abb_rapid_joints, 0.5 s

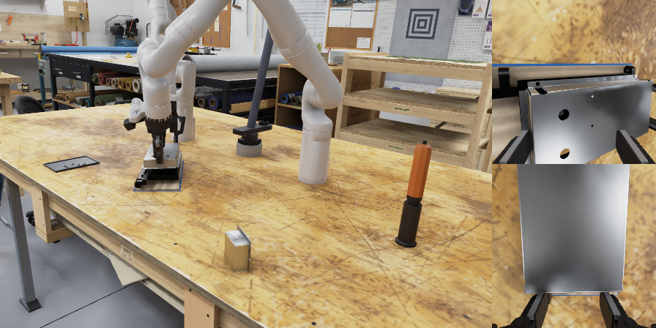R joints 17 27 -29 129 29 26 -22, 313 -112 844, 5 5 -100, 74 -67 0, 56. L joints 9 46 -24 92 -11 53 21, 430 17 859, -30 -34 -89, -59 -67 45, 85. Camera 1137 976 1203, -72 -62 -31, -67 74 5
T_ROB_R: MoveAbsJ [17.4,27.0,-29.3,128.5,29.3,26.2,-22.0], vmax, fine, tool0;
T_ROB_R: g_MoveTo 55.7;
T_ROB_L: MoveAbsJ [9.5,45.6,-24.4,91.6,-11.3,52.7,20.8], vmax, fine, tool0;
T_ROB_L: g_MoveTo 84.6;

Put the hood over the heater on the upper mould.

T_ROB_R: MoveAbsJ [21.0,26.6,-27.8,127.1,30.7,28.3,-24.3], vmax, fine, tool0;
T_ROB_R: g_MoveTo 55.6;
T_ROB_L: MoveAbsJ [7.2,45.6,-26.3,93.9,-12.9,49.9,23.5], vmax, fine, tool0;
T_ROB_L: g_MoveTo 83.4;
